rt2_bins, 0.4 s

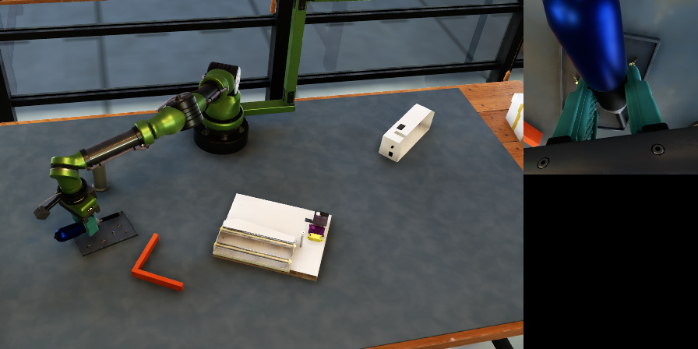R 351 -409 46, -9 11 -99, -77 -64 0, 29. Camera 1477 -307 1243, -70 21 -68, 23 97 7

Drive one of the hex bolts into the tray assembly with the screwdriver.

0 126 133 127 128 128 128 254
